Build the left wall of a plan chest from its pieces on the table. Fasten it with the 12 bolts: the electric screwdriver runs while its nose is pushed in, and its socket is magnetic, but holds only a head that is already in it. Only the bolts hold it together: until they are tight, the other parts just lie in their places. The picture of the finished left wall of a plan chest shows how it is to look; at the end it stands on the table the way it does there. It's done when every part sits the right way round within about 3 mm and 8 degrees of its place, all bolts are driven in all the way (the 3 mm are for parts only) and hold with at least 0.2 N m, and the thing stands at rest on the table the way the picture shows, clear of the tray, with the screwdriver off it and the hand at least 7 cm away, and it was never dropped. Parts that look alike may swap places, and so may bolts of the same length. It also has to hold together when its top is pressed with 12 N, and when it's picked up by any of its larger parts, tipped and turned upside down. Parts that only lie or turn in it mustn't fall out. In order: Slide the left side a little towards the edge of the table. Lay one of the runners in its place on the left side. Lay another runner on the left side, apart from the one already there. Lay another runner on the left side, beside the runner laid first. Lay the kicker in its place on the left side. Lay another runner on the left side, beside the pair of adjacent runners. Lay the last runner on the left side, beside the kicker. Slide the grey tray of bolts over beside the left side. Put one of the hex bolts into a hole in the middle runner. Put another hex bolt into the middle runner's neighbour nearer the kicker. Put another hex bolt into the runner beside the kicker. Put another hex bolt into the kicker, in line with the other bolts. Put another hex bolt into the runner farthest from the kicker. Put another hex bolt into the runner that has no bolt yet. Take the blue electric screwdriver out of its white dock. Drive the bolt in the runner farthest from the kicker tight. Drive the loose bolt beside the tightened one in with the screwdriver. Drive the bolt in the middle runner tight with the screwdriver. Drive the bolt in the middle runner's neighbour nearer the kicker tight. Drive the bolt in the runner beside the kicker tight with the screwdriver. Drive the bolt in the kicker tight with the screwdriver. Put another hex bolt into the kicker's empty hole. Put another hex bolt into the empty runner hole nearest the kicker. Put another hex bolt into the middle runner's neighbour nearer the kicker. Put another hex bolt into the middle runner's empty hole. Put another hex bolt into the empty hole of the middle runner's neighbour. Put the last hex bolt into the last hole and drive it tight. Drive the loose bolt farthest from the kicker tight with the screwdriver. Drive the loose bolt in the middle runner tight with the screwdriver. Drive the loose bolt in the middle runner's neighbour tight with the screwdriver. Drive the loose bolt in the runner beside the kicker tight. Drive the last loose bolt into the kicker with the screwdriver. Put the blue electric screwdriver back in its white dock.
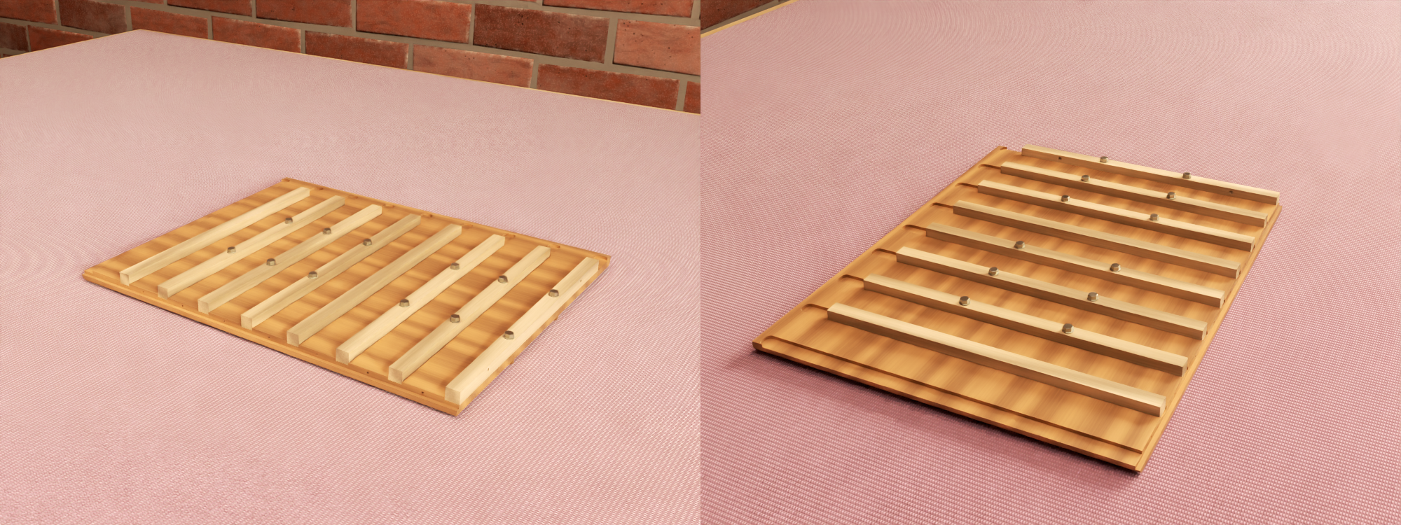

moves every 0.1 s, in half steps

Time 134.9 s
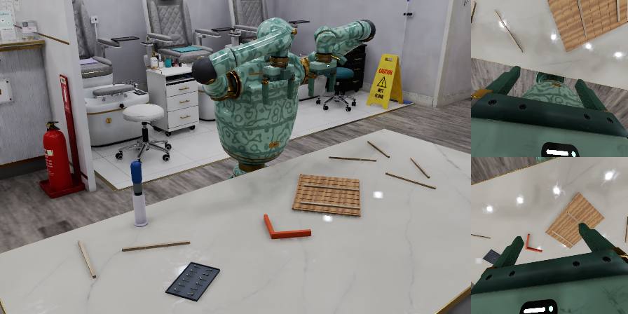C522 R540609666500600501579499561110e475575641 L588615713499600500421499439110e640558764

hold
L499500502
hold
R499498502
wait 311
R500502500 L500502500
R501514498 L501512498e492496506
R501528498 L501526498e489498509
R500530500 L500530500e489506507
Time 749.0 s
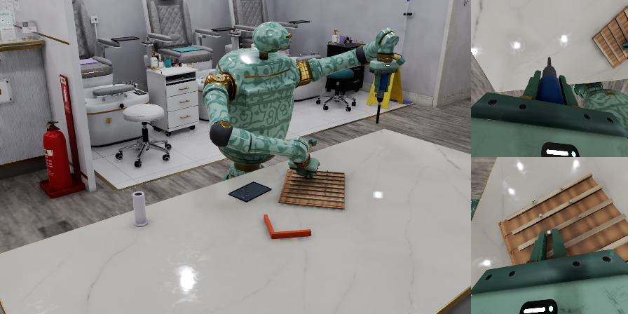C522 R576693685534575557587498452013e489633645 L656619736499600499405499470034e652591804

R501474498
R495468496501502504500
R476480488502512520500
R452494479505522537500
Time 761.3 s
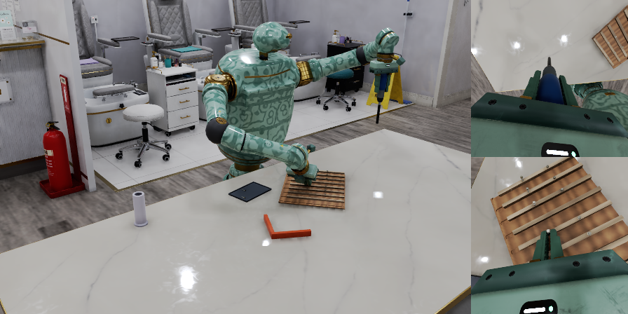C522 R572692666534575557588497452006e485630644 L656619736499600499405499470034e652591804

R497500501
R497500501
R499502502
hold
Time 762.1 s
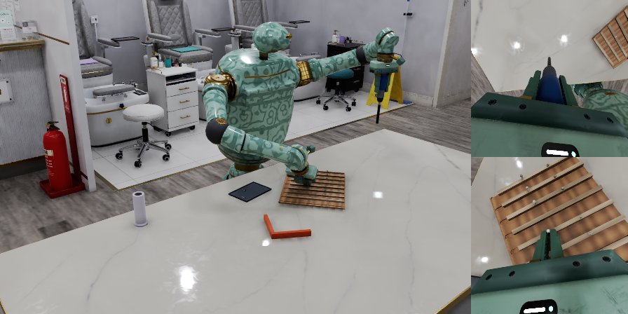C522 R572693666534575557588497452006e485630644 L656619736499600499405499470034e652591804

hold
hold
hold
hold
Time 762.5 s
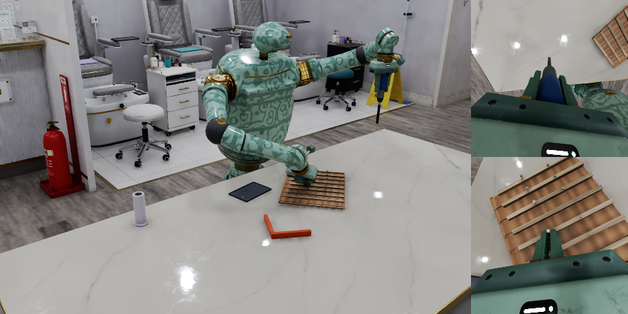C522 R572693666534575557588497452006e485630644 L656619736499600499405499470034e652591804

hold
R500500500
R500502500
R498502499500500500514
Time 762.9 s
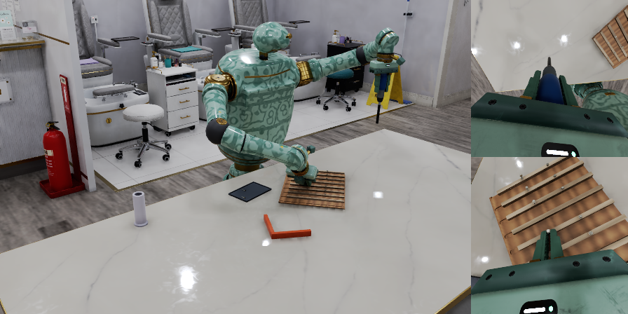C522 R572693666534575557588497452006e485630644 L656619736499600499405499470034e652591804

R498500499500500500507
hold
R499496502
R501492503
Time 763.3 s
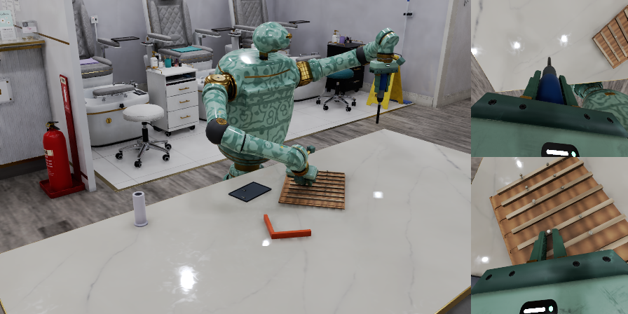C522 R572693666534575557588497452013e485630644 L656619736499600499405499470034e652591804

R499480504
R497466503
R485470500503508511500
R468486501508520528500
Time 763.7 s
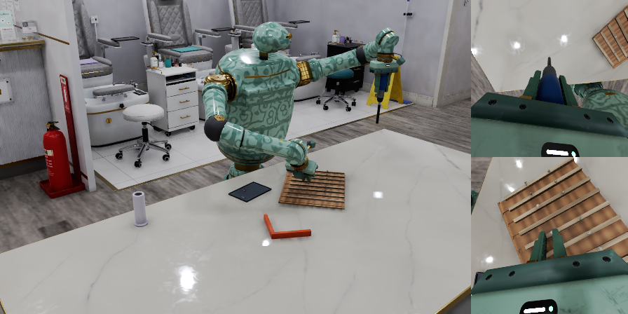C522 R570688666532576557585503448013e484627643 L656619736499600499405499470034e652591804

R444498499512534548500
R418502495514548567500
R404498493513558579500
R402494492510562583500
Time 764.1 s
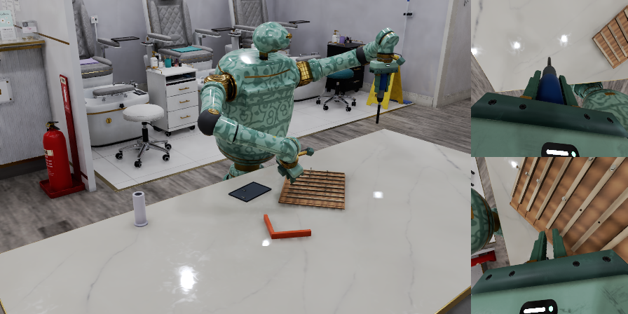C522 R552688665513582556547544424013e478621642 L656619736499600499405499470034e652591804

R400494492505564585500
R399494493498564585500
R399494493492564586500
R402494492488562584500
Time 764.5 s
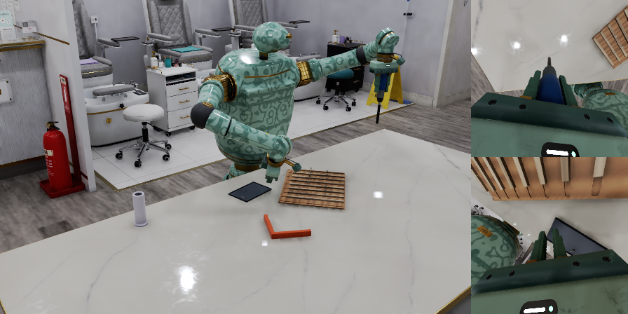C522 R531687663487583554474550417013e473614642 L656619736499600499405499470034e652591804

R402492490482560583500
R404490491479558581500e487472502
R418500493478550569500
R439516493479538552500
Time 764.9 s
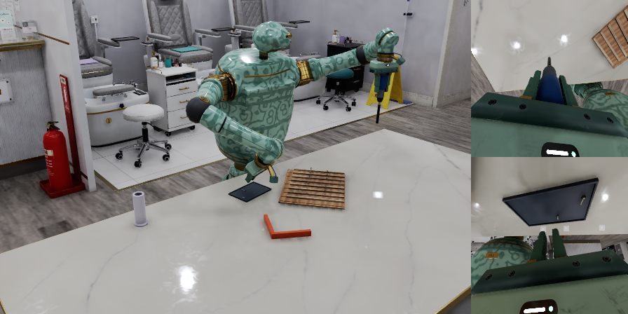C522 R513686662465578552425510434013e469610642 L656619737499600499405499470034e652591804

R461526496487522534500
R484526499495508515500
R495516503
R497506501
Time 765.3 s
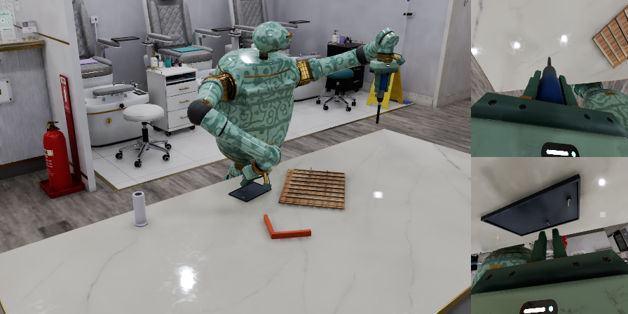C522 R509691661460576552421499439013e470612642 L656619736499600499405499470034e652591804

hold
hold
hold
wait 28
R499504502500492500500
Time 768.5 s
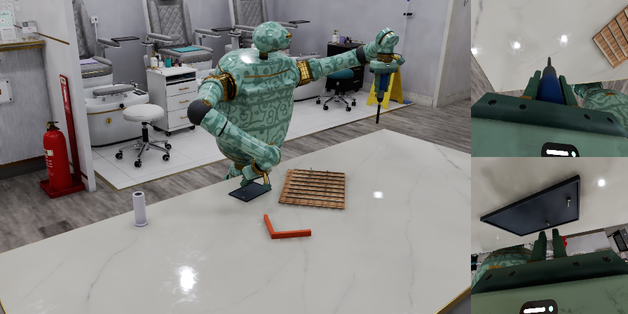C522 R509691661459576551421499438013e470612642 L656619736499600499405499470034e652591804

R499512504500484500500
R497520503498484499500
R497522503498486499500
R497516503500492500500
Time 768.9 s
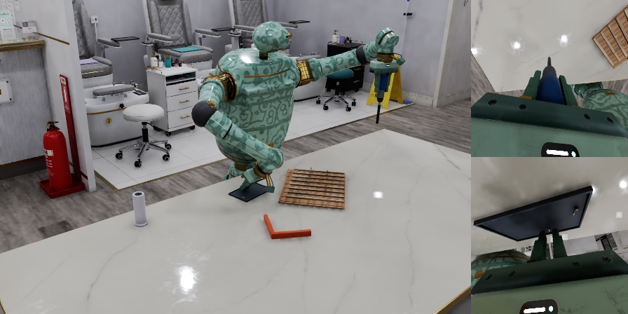C522 R509695662454576546429499430013e474613642 L656619736499600499405499470034e652591804

R498508499
hold
hold
R500500500500500500487
hold
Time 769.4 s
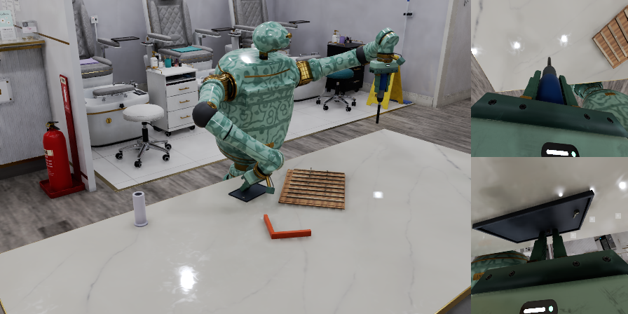C522 R509696662454576546429499430013e474614642 L656619736499600499405499470034e652591804

hold
hold
hold
hold
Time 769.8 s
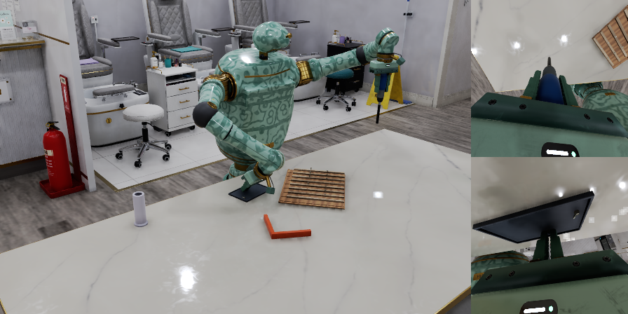C522 R509696662454576546429499430006e474614642 L656619736499600499405499470034e652591804

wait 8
R497494501
R497490501
R499480502
R502470501
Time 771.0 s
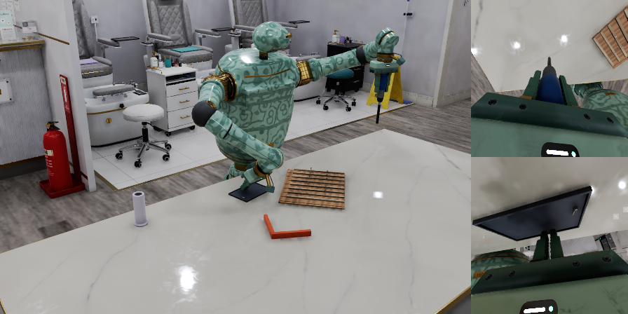C522 R508694662454576546429499430006e474613642 L656619736499600499405499470034e652591804

R511464497501500498500
R522464496503498497500
R542466492510486482500
R566470489518472462500
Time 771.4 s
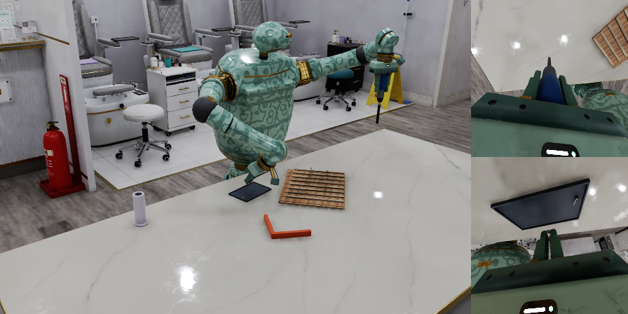C522 R514686661456577547432506427006e475609642 L656619736499600499405499470034e652591804

R579480489524458443500
R582494492529448427500
R584502493526442418500
R585504489521440414500
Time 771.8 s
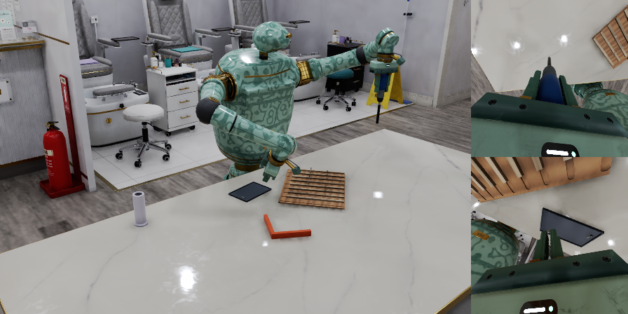C522 R532684658479584550477546414006e477611641 L656619736499600499405499470034e652591804

R588502488515438412500
R587502490509436411500
R587500490503436411500
R587496490497438411500
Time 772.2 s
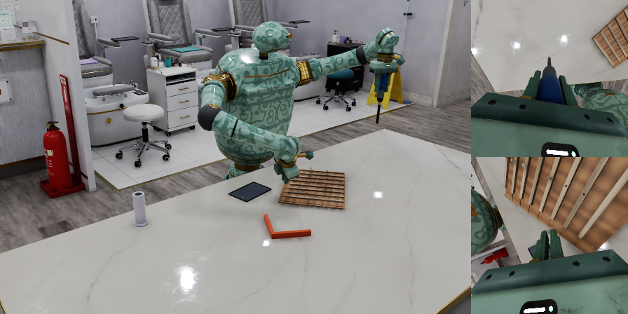C522 R551685656509583555550544425006e479617642 L656619736499600499405499470034e652591804

R583498490491444415500
R574502490487450421500
R551514491488466444500
R525526495493484470500
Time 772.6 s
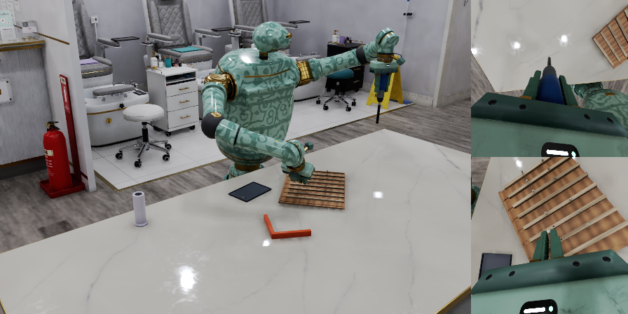C522 R566685654533576557586500450006e482625643 L656619736499600499405499470034e652591804

R508522500498494487500
R502512501
hold
hold
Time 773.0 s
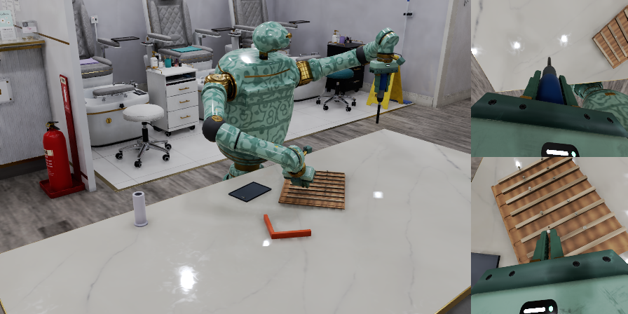C522 R568689654535574557588495452006e482628643 L656619736499600499405499470034e652591804

hold
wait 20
R501500503
R507504511
R510508520498500499500
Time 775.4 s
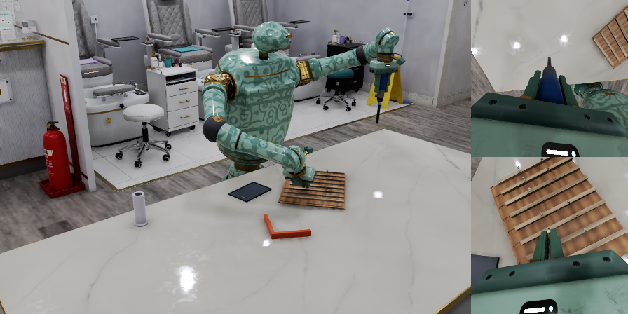C522 R569689655535574557588495452006e483628643 L656619736499600499405499470034e652591804

R510510520
R506510514
R504506508
R501502503
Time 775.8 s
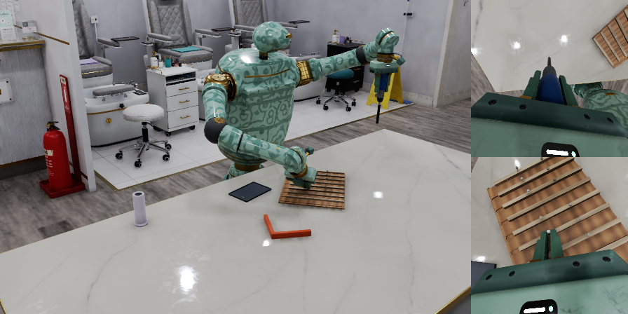C522 R570691657536575556588495452006e484629644 L656619736499600499405499470034e652591804

hold
R497502501
hold
R498500499
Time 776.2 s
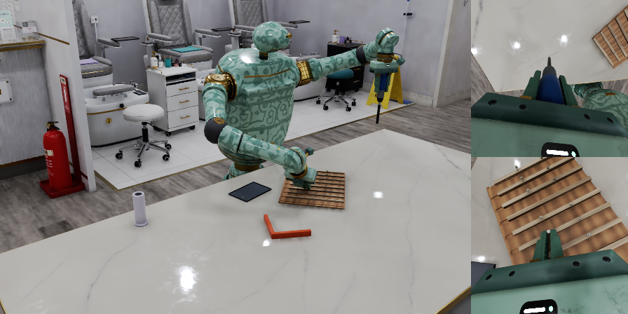C522 R570692657536575556588494452006e484630644 L656619736499600499405499470034e652591804

R498500499
R500502500e503494497
R499504502
hold
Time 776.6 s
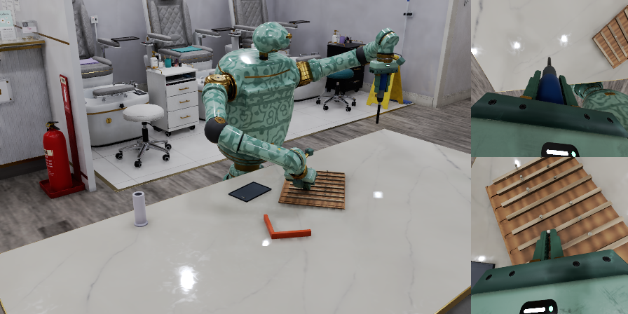C522 R570693657535575556588495452006e484629643 L656620736499600499405499470034e652591804

R500500500
hold
hold
hold
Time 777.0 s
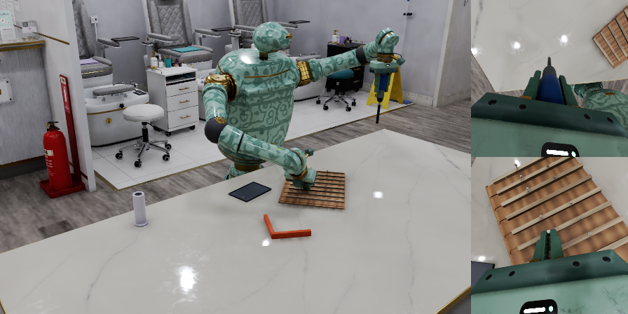C522 R570693657535575556588495452006e484629644 L656619736499600499405499470034e652591804

hold
hold
hold
R499500502
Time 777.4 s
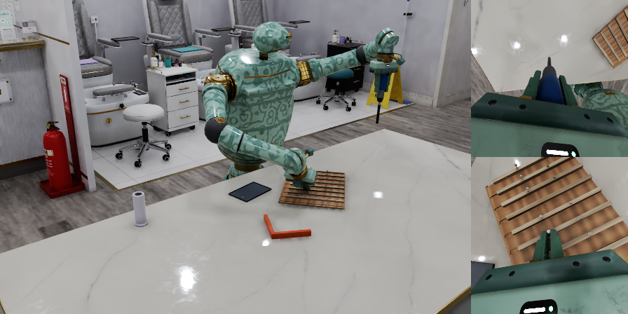C522 R570693657535575556588495452006e484629644 L656619736499600499405499470034e652591804

hold
R499502502
R499502502500500500514
R499500502500500500507
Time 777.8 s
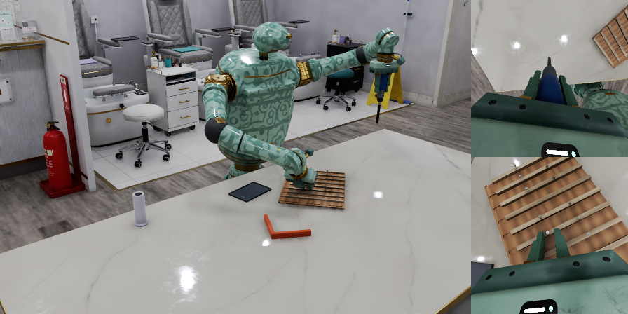C522 R570693657536575556587494452020e484629644 L656619736499600499405499470034e652591804

hold
R497498503
R497490501
R498476499
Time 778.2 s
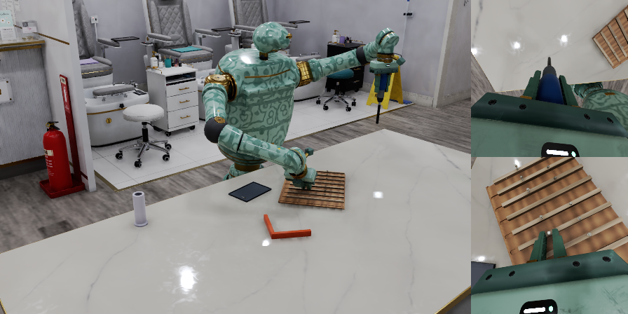C522 R570692657535575556588495452013e484629643 L656620736499600499405499470034e652591804

R496468499501502503500
R482476497505512516500
R462492494510524535500
R437498488514540557500
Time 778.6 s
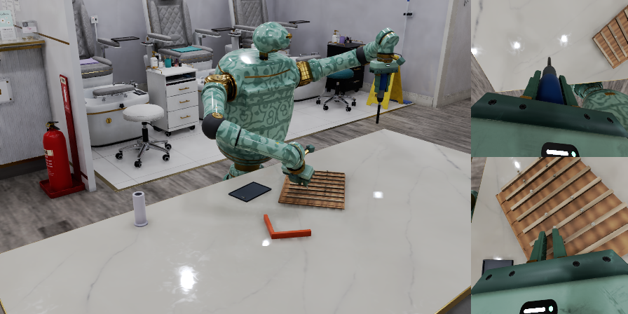C522 R564688656529578556580513441013e482625643 L656619736499600499405499470034e652591804

R417498484516552574500
R407496481514560582500
R404496478507562584500
R403496482503564585500
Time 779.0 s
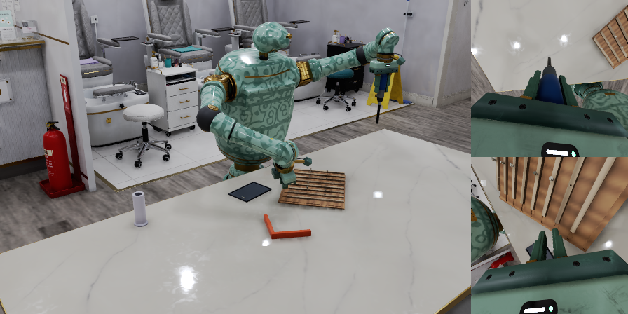C522 R544687652505583555524553418013e478618642 L656619736499600499405499470034e652591804

R402496484498564585500
R403494482492564586500
R404492480486564586500
R407492481480560584500
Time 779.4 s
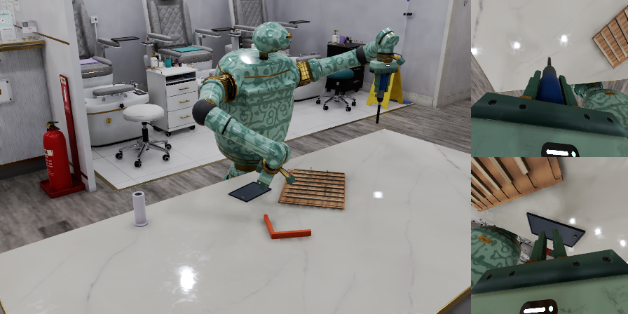C522 R523686648478582553452539421013e474612641 L656619736499600499405499470034e652591804

R412494485478556577500
R428506488478544562500
R447520490483530547500e511498499
R470524495490516526500
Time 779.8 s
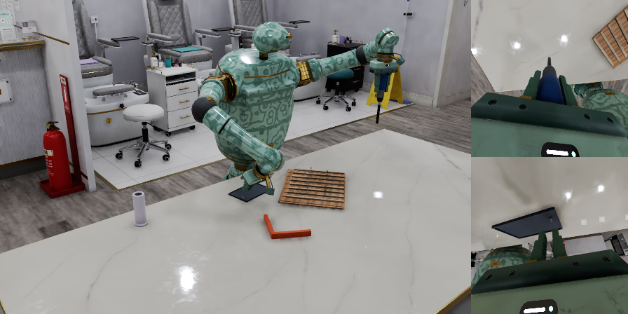C522 R510689645461576552421501438013e474610641 L656619736499600499405499470034e652591804

R490522499497506510500
hold
R500504500
hold
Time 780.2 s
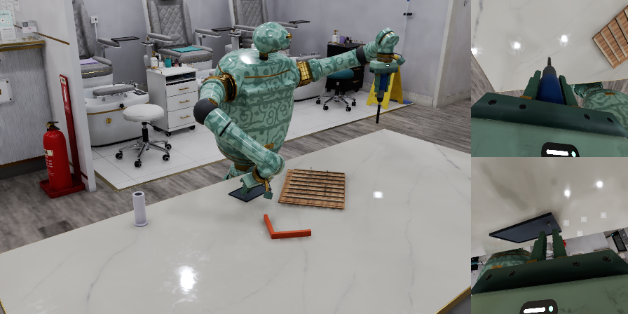C522 R509691645460576552421499439013e475611641 L656619736499600499405499470034e652591804

hold
hold
hold
hold
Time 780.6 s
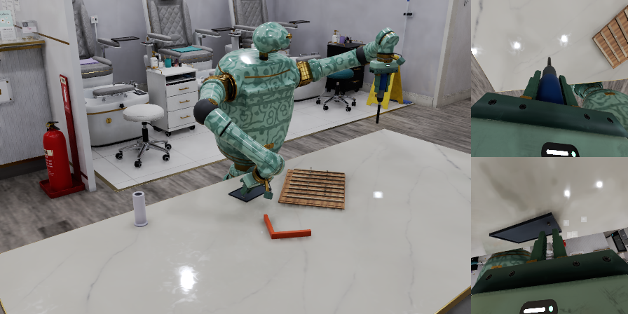C522 R509691645460576552421500439013e475611641 L656619736499600499405499470034e652591804

hold
hold
hold
hold
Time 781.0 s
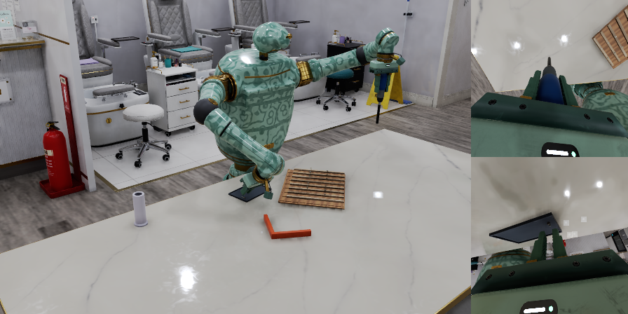C522 R509691645460576552421500439013e475611641 L656619736499600499405499470034e652591804

hold
hold
hold
hold
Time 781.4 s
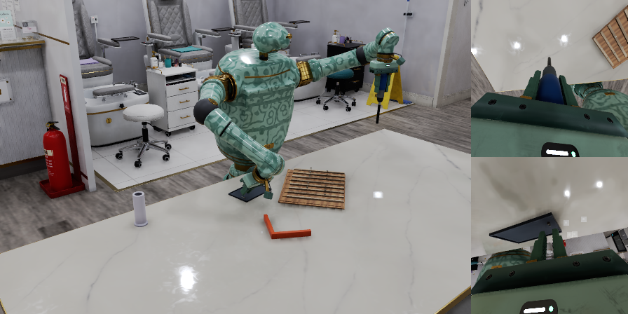C522 R509691645460576552421500439013e475611641 L656619736499600499405499470034e652591804

hold
hold
hold
hold
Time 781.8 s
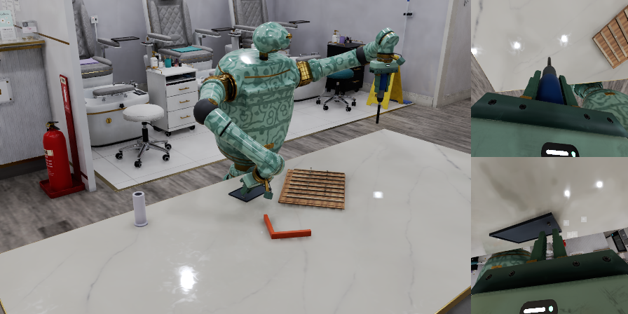C522 R509691645460576552421500439013e475611641 L656619736499600499405499470034e652591804

hold
R497502503498496499500
R492508504498490499500
R490512505500486500500
